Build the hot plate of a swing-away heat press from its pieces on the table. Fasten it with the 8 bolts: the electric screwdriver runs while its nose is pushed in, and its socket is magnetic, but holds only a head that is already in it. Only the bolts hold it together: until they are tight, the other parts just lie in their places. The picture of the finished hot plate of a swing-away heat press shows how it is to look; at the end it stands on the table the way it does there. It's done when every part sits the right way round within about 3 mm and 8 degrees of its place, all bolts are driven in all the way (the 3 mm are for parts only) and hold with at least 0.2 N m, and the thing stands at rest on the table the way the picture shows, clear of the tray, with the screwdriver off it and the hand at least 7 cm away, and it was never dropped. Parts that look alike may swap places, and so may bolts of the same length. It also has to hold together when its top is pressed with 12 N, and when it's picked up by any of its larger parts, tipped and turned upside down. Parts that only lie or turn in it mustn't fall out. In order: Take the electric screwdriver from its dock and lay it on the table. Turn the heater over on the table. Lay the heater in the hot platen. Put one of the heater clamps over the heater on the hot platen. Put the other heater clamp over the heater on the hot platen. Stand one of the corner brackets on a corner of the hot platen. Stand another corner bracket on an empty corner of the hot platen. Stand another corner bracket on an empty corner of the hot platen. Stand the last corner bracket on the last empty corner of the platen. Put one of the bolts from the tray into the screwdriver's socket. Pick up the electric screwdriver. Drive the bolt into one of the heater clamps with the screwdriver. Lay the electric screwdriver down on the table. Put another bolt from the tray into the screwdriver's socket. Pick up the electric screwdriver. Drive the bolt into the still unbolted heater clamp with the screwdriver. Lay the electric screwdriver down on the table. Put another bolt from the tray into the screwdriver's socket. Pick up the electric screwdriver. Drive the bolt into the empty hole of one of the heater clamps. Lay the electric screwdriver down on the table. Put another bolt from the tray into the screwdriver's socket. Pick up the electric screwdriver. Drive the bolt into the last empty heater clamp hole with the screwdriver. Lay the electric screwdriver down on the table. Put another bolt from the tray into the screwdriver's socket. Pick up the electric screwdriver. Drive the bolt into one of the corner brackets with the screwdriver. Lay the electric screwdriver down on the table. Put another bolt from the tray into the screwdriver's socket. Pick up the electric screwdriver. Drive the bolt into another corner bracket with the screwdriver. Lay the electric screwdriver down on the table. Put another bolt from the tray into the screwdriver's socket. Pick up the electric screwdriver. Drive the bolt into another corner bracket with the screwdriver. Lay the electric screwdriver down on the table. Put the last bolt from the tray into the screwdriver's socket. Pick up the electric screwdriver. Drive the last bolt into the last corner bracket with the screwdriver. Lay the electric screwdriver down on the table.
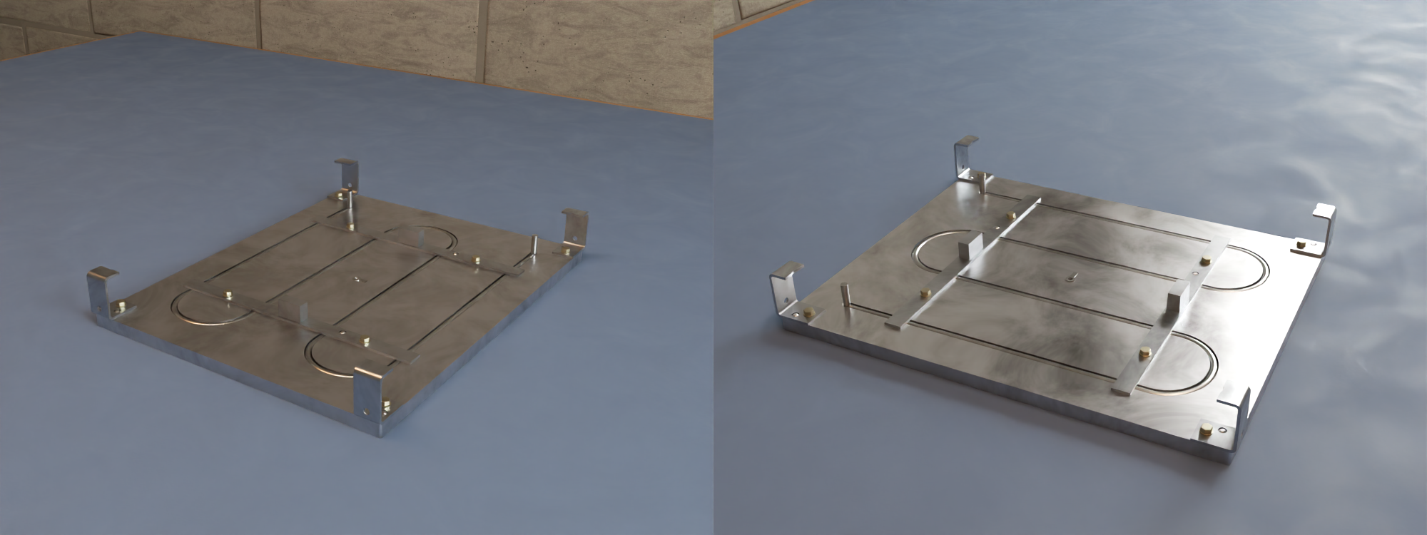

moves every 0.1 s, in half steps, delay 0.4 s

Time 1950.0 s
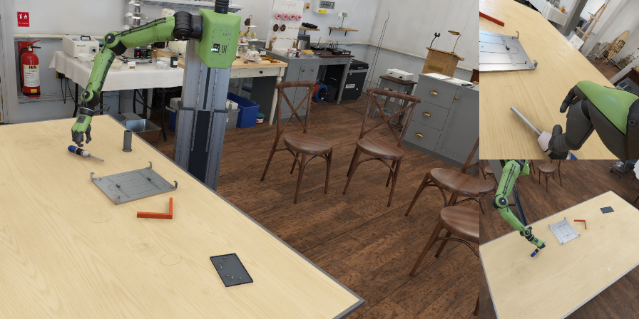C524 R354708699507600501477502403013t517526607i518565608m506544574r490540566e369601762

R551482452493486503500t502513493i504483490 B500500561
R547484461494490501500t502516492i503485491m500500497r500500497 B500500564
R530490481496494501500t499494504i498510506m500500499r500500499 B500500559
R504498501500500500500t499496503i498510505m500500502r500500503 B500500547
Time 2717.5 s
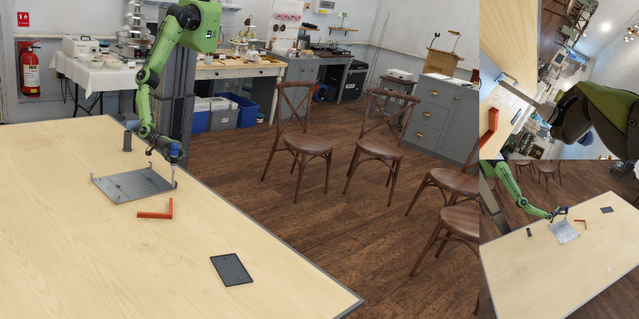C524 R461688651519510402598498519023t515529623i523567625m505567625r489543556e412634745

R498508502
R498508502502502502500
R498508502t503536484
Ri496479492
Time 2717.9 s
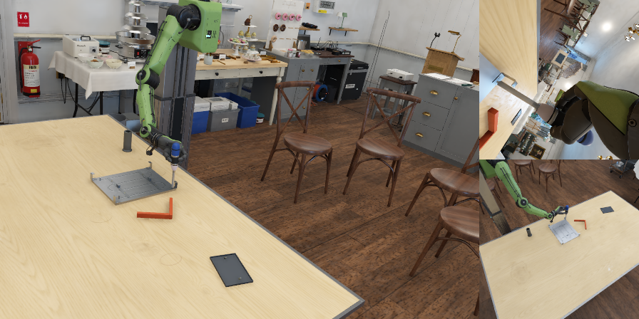C524 R461688651518510402598498518023t515529624i525567626m507566625r489543556e413634745

R495508503
hold
R498508502
R498508502
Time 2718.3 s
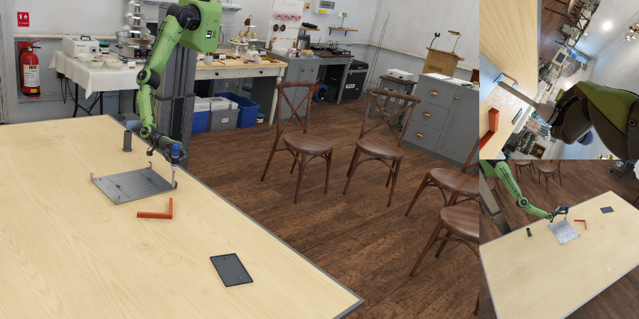C524 R462689651518510402598498518022t515529624i525566626m507566625r489543556e413634745

R498510502
hold
hold
Rt504536484
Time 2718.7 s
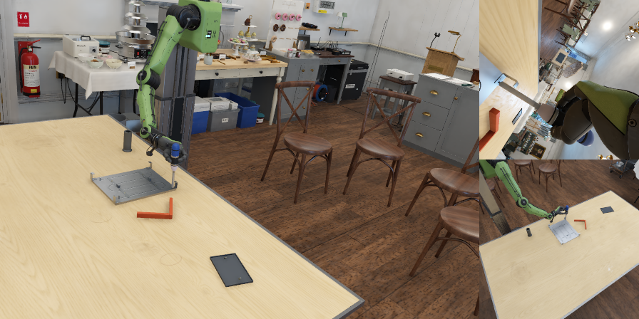C524 R461689651517510402598498517022t515529624i523566625m507566625r489543556e413634745

hold
hold
Rt505536484
R498508502
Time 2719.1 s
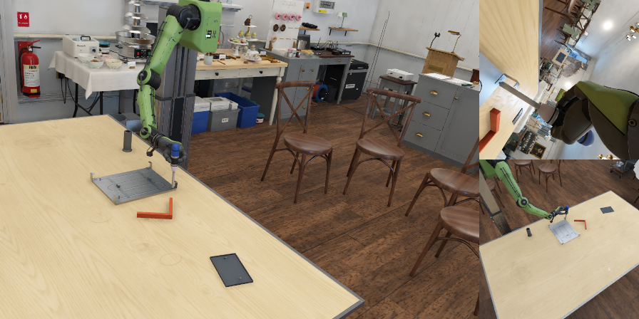C524 R461689651517510402599498517022t514529624i523566625m507566625r489543556e414634745

hold
hold
R498508502
hold
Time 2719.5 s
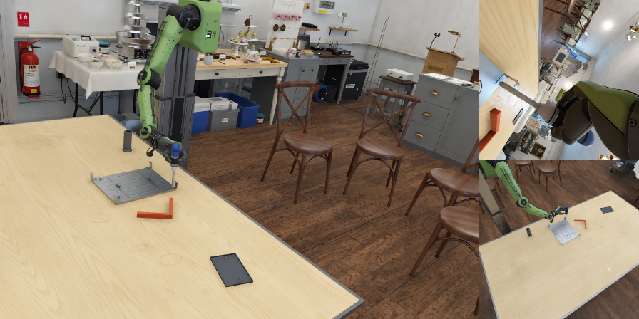C524 R461689651517510402599498517022t514529624i523566625m507566625r489543556e414634745

hold
R498508502
hold
hold
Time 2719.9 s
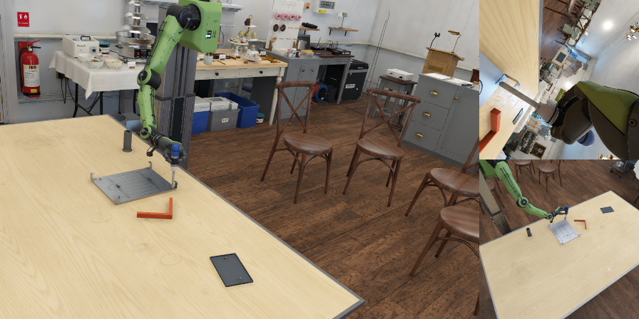C524 R461690651517510402599498517021t514529624i523566625m507566625r489543556e414634745

R498508502
R498508502502502502500
R498510502t506536484
hold
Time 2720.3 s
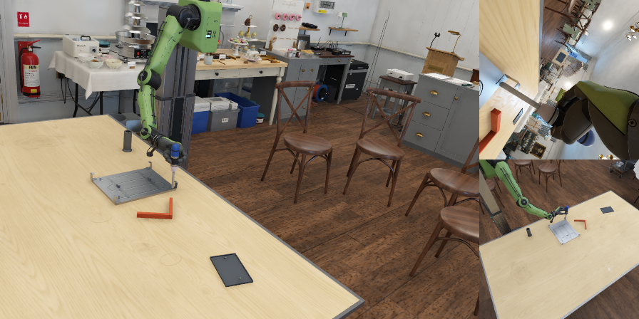C524 R461690651517510402599498517021t514530624i523566625m507565625r489543556e414634745

hold
hold
Rt505532484i498482494m499486494
hold
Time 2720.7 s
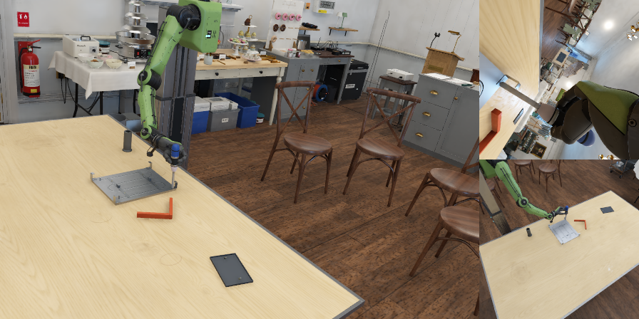C524 R462690651517510402599499517021t514530624i523566625m507565624r489543556e415634745

Ri498483494
hold
R497508504
hold
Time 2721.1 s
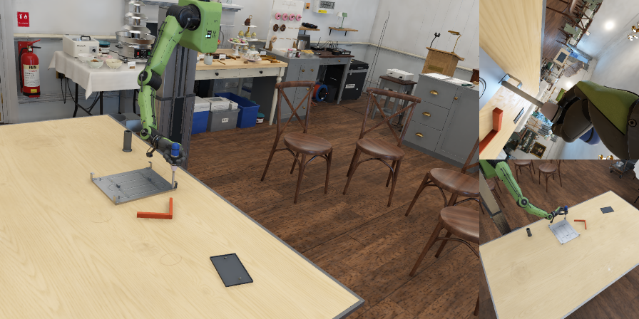C524 R461691651516509402599499516011t515535623i523562624m507560623r489544555e415634745

R499506504
hold
hold
hold
